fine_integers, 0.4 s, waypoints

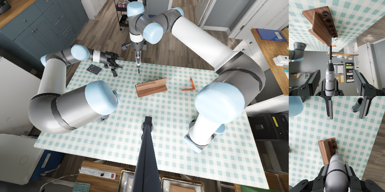R 413 128 341, 0 1 -100, 98 22 0, 36. L 409 262 286, 21 -87 -44, 97 23 1, 71. Camera -100 9 842, 42 6 -91, 15 -99 0
41282,12824,34054,-19609,-24435,-160,3561,40890,26172,28563,13273,16660,-8166,7056

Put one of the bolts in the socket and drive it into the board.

41227,4449,36019,-19621,-24456,-143,2629,44086,34979,26159,14862,18650,-6733,3055
